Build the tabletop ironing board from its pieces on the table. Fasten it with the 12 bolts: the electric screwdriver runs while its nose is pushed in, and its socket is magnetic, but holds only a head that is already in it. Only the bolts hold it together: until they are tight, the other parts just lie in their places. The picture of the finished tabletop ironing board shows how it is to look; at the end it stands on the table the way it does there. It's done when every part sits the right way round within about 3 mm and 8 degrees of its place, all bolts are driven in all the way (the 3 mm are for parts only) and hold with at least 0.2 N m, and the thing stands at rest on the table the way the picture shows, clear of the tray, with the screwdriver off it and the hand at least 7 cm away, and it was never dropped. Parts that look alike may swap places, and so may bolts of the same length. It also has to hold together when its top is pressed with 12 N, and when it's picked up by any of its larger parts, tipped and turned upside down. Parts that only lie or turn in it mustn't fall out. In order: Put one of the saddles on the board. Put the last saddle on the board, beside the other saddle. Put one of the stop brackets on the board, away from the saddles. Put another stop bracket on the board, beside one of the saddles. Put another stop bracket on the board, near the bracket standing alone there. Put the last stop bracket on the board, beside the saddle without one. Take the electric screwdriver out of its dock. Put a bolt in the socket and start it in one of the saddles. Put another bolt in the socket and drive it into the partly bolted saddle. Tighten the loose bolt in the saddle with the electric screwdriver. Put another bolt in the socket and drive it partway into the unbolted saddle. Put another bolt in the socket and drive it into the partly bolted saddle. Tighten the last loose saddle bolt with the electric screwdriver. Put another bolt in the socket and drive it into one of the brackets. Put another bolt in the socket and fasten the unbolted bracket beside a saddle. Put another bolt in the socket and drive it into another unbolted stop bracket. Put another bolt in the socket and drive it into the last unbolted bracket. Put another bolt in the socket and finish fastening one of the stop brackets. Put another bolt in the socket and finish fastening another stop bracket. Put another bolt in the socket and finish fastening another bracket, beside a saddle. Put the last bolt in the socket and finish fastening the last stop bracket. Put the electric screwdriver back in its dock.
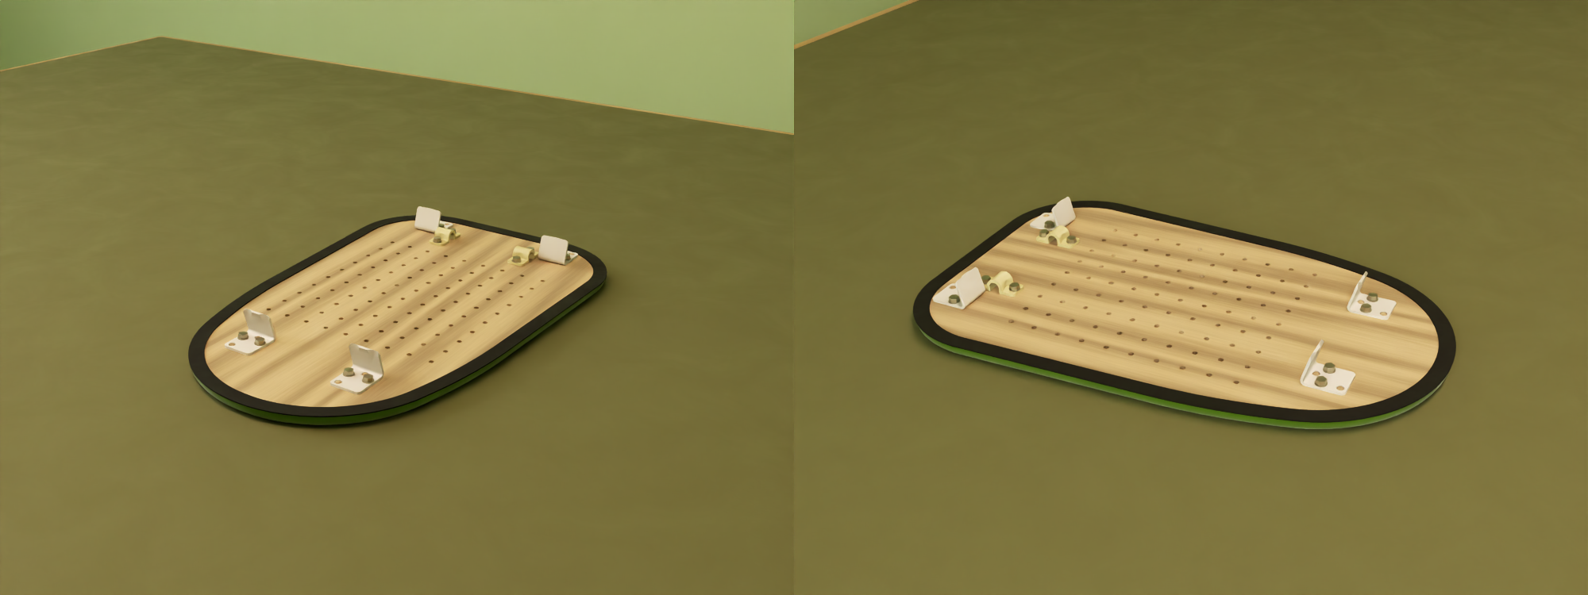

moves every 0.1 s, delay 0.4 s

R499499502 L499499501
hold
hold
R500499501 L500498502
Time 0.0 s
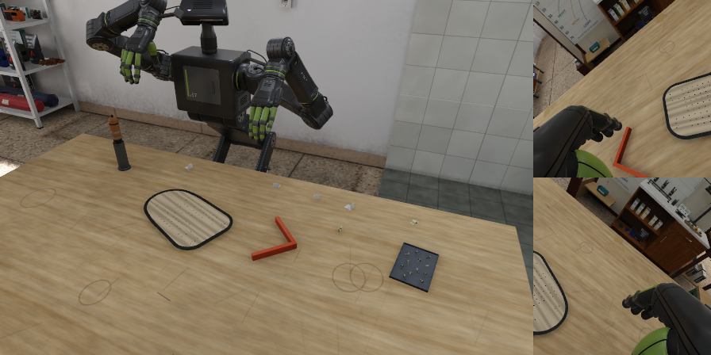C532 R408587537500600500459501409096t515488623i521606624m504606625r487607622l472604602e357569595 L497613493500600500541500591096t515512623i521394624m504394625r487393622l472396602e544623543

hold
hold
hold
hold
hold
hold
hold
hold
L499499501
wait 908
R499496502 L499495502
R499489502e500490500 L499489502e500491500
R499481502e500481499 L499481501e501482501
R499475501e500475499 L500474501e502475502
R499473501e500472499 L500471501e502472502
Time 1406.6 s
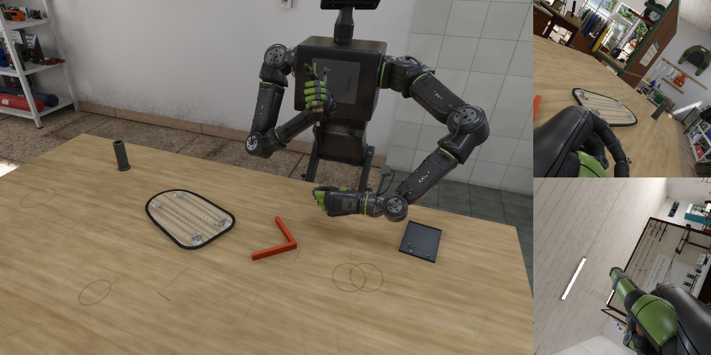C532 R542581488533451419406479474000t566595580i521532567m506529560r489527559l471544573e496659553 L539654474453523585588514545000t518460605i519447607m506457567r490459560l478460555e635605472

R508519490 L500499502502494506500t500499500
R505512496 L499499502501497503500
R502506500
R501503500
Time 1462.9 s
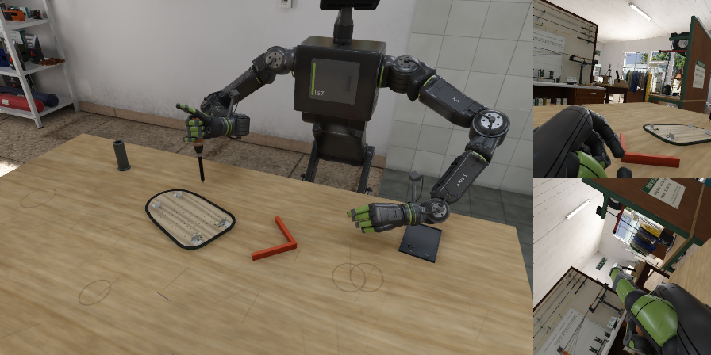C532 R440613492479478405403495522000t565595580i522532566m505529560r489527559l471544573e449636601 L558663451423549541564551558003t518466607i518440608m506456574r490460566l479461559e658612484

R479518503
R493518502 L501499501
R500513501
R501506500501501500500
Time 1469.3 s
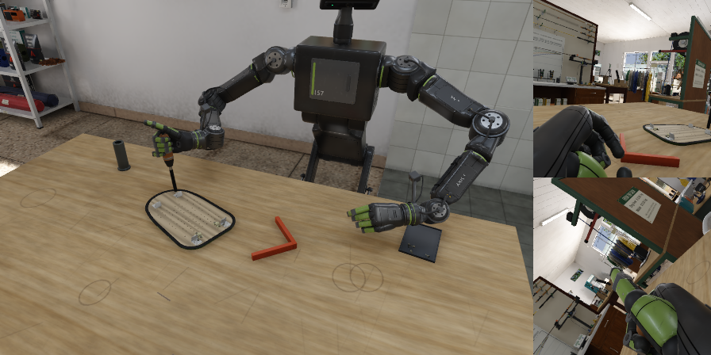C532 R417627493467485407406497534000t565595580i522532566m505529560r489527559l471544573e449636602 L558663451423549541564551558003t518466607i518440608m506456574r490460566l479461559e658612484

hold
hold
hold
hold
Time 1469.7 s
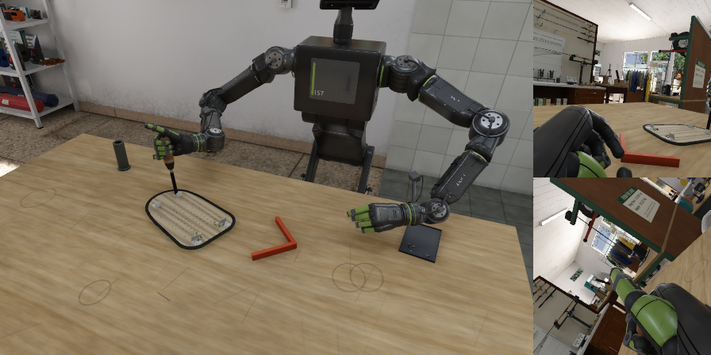C532 R417629492467486407406497534000t565595580i522532566m505529560r489527559l471544573e450637602 L558663451423549541564551558003t518466607i518440608m506456574r490460566l479461559e658612484

hold
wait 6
R499498502
hold
hold
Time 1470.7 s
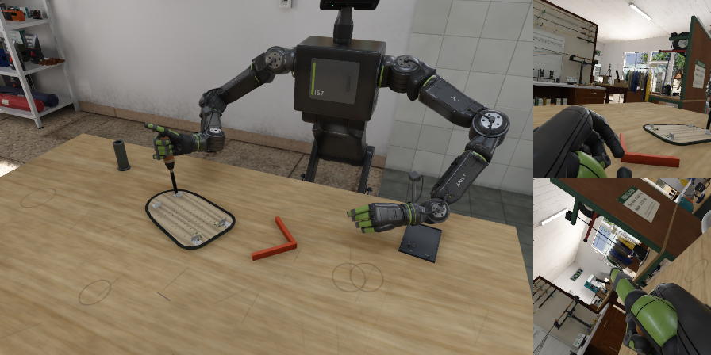C532 R417629492467486407406497534000t565595580i522532566m505529560r489527559l471544573e450637602 L558663451423549541564551558003t518466607i518440608m506456574r490460566l479461559e658612484

hold
hold
hold
hold
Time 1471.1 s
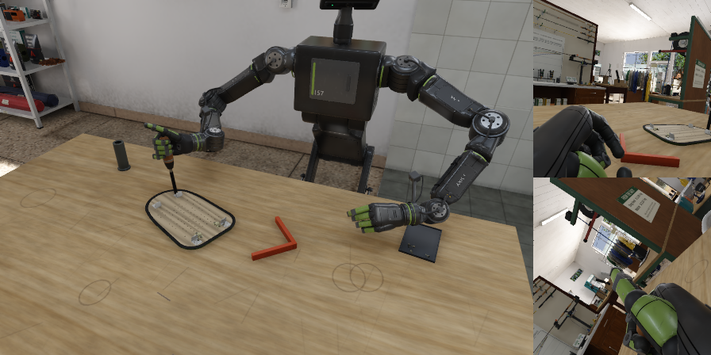C532 R417629493467486407406497534000t565595580i522532566m505529560r489527559l471544573e450636602 L558663451423549541564551558003t518466607i518440608m506456574r490460566l479461559e658612484

hold
hold
hold
hold
hold
hold
hold
R500499501
hold
R500499500
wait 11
R500499502
R500501503
R500503503
hold
hold
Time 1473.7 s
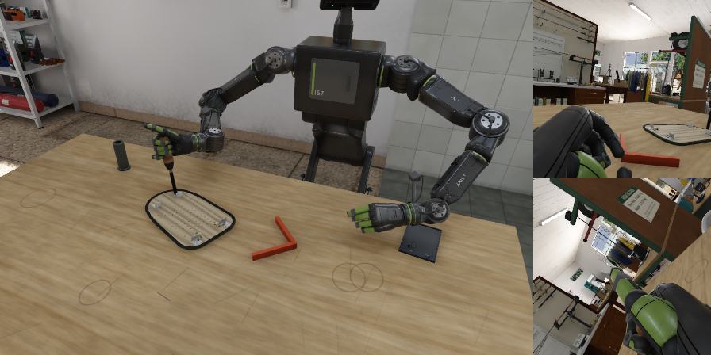C532 R417629493467486407406497534000t565595580i522532566m505529560r489527559l471544573e450636602 L558663451423549541564551558003t518466607i518440608m506456574r490460566l479461559e658612484

hold
hold
hold
hold
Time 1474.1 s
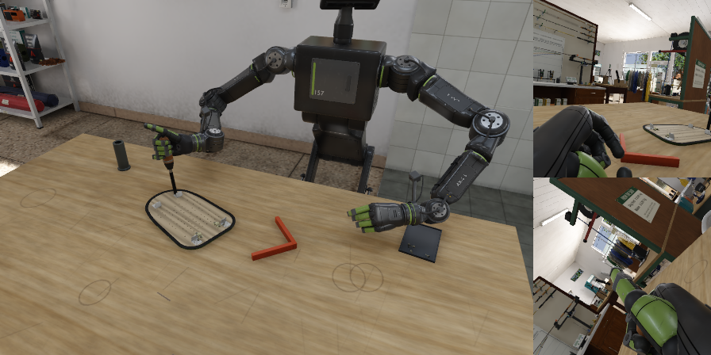C532 R417630493467486407406497534000t565595580i522532566m506529560r489527559l471544573e450636602 L558663451423549541564551558003t518466607i518440608m506456574r490460566l479461559e658612484

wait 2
R501499501
R501497500
R501494500
R501492501
R500493502
R500495502
hold
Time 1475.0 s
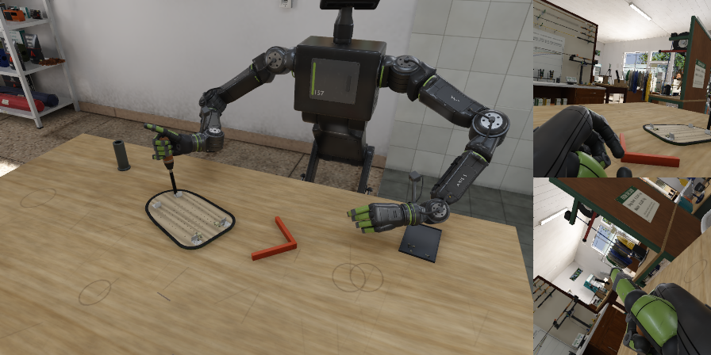C532 R417629493467486407406497534000t565595580i522532566m505529560r489527559l471544573e450636602 L558663451423549541564551558003t518466607i518440608m506456574r490460566l479461559e658612484

hold
hold
hold
hold
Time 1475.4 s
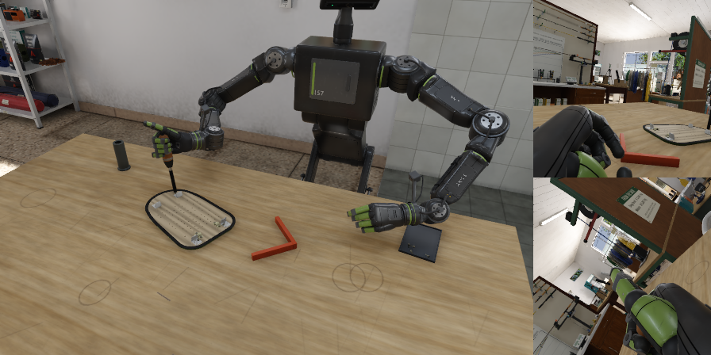C532 R417627493467486407406497534000t565595580i522532566m505529560r489527559l471544573e449635602 L558663451423549541564551558003t518466607i518440608m506456574r490460566l479461559e658612484

hold
hold
hold
hold
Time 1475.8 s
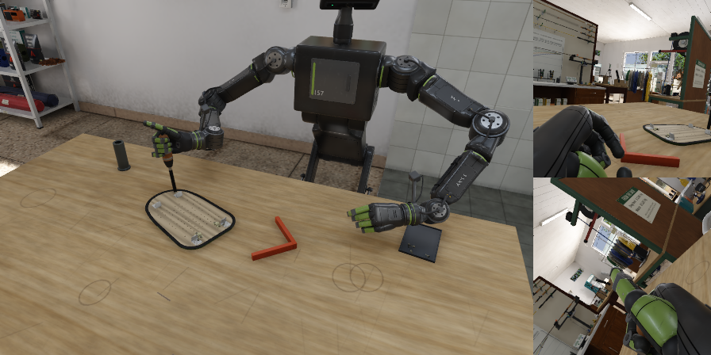C532 R417627493467486407406497534000t565595580i522532566m505529560r489527559l471544573e449636602 L558663451423549541564551558003t518466607i518440608m506456574r490460566l479461559e658612484

hold
hold
hold
hold
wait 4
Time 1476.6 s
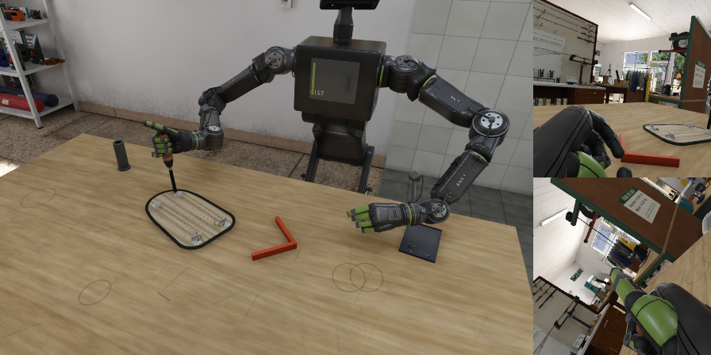C532 R417627493467486407406497534000t565595580i522532566m505529560r489527559l471544573e449636602 L558663451423549541564551558003t518466607i518440608m506456574r490460566l479461559e658612484

hold
hold
hold
hold
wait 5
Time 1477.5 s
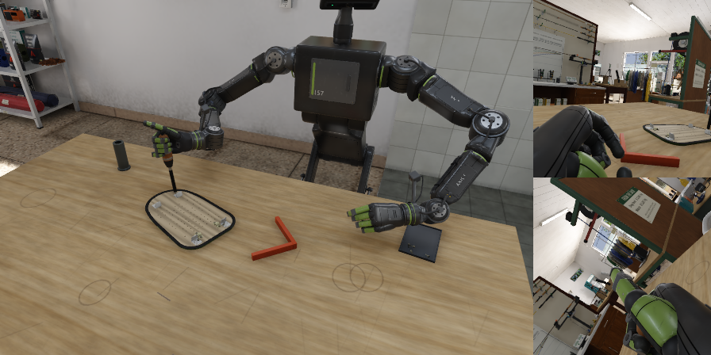C532 R417627493467486407406497534000t565595580i522532566m505529560r489527559l471544573e449636602 L558663451423549541564551558003t518466607i518440608m506456574r490460566l479461559e658612484

hold
hold
hold
hold
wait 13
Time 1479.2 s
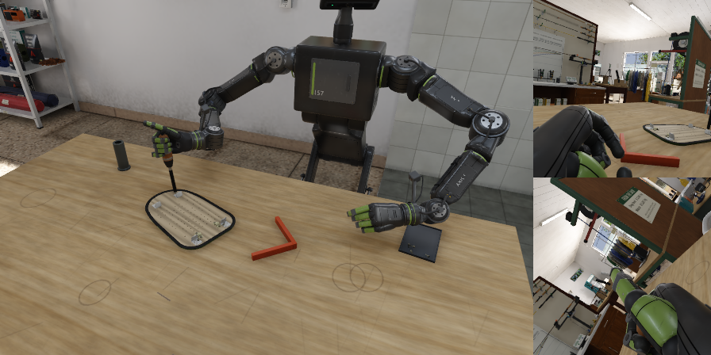C532 R417627493467486407406497534000t565595580i522532566m505529560r489527559l471544573e449636602 L558663451423549541564551558003t518466607i518440608m506456574r490460566l479461559e658612484

hold
hold
hold
hold
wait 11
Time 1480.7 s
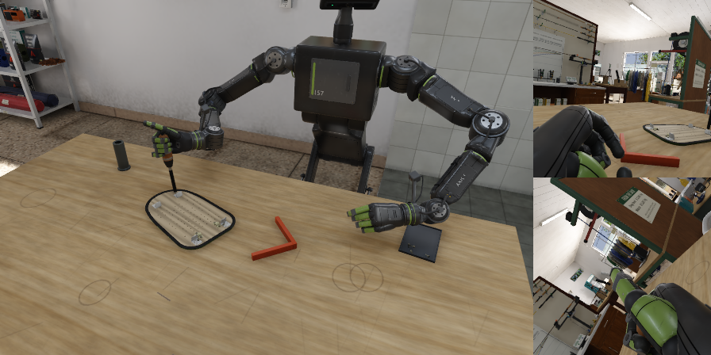C532 R417627493467486407406497534000t565595580i522532566m505529560r489527559l471544573e449636602 L558663451423549541564551558003t518466607i518440608m506456574r490460566l479461559e658612484

hold
hold
hold
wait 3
R501499500
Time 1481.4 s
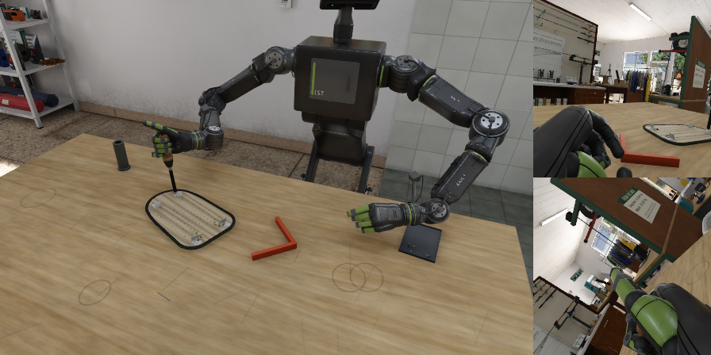C532 R417627493467486407406497534000t565595580i522532566m505529560r489527559l471544573e449636602 L558663451423549541564551558003t518466607i518440608m506456574r490460566l479461559e658612484

R502500500501500501500
R503502500
R502504500
R501503500
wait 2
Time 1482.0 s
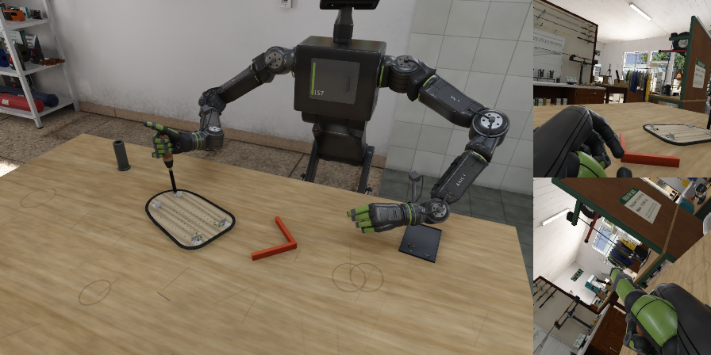C532 R417628493467486407406496534000t565595580i522532566m505529560r489527559l471544573e450636602 L558663451423549541564551558003t518466607i518440608m506456574r490460566l479461559e658612484

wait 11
R501497500
hold
hold
hold
hold
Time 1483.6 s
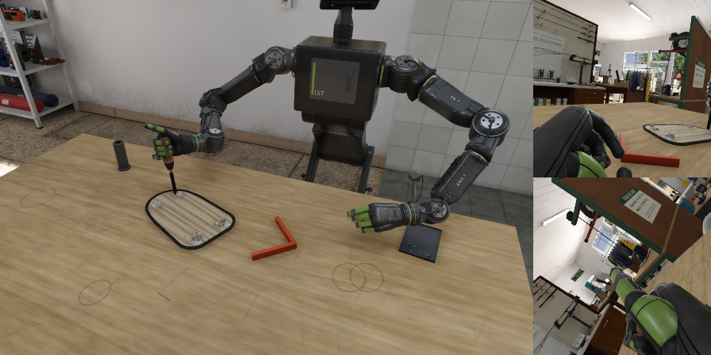C532 R417629493467486407406496534000t565595580i522532566m505529560r489527559l471544573e450637602 L558663451423549541564551558003t518466607i518440608m506456574r490460566l479461559e658612484

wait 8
R501499501
R501502501
R502504501
hold
hold
hold
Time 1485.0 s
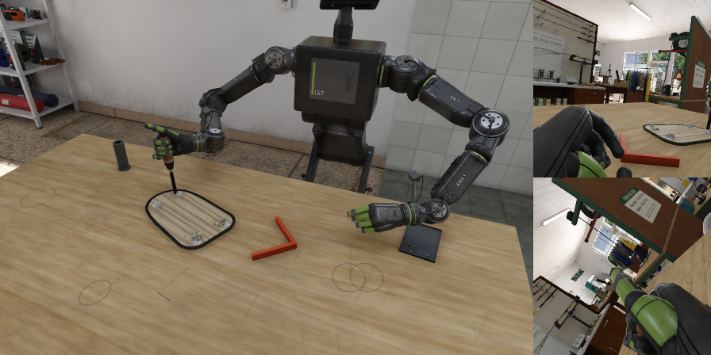C532 R417630492467486407406496534000t565595580i522532566m505529560r489527559l471544573e450637602 L558663451423549541564551558003t518466607i518440608m506456574r490460566l479461559e658612484

hold
hold
hold
hold
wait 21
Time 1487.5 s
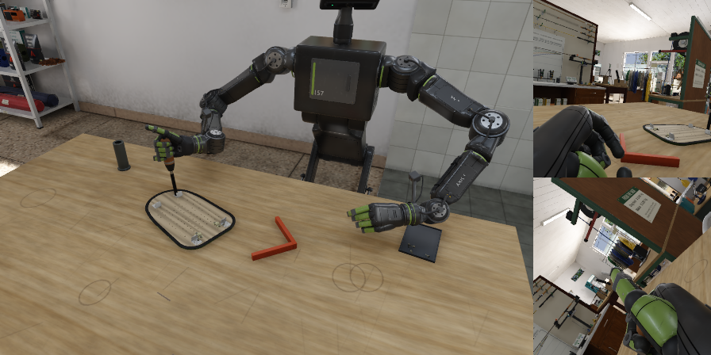C532 R418630492467486407406496534000t565595580i522532566m505529560r489527559l471544573e450637602 L558663451423549541564551558003t518466607i518440608m506456574r490460566l479461559e658612484

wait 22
R500499500 L501499501499501500500
R500501501500500500500 L504500500494505500500
R501504502 L507501499488510499500t500501500i500499500
R501507502499500500500 L510502498481515498500
R501509502498500500500 L513502498476519497500t500502500i500498500
R501509502 L515503498473523496500
R501509502499500500500 L517502498472525496500t500502500
R501509501498500500500 L517503497472526496500
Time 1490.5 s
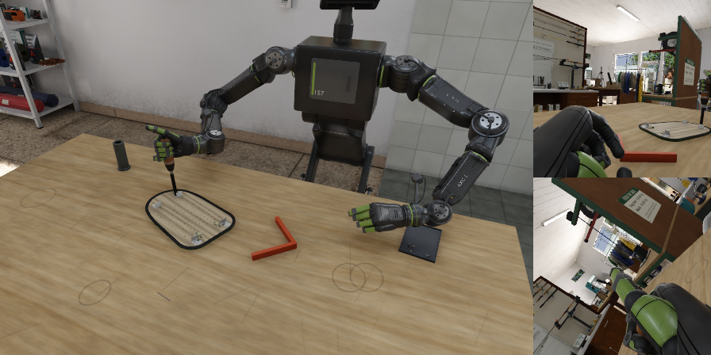C532 R418631493467485407406495534000t565595580i522532566m506529560r489527559l471544573e451638602 L560663451428555542569557544004t518466606i518439608m506456574r490460566l479461559e655612482

R501511501 L517504496473527496500t500502500i499498499e481489488
L517504496475529496500
L518504495476530496500
L519505494477531495500
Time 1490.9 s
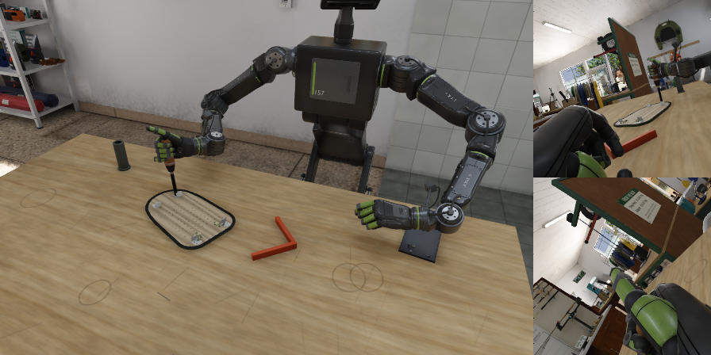C532 R418631493467484407406495534000t565595580i522532566m506529560r489527558l471544573e451638602 L568666450444574537578562494006t518468606i518438608m506456574r490460566l479461559e649609478

R500510500 L519505494478533494500
L521504493480534493500
L523503491482534492500
L525501489485534491500
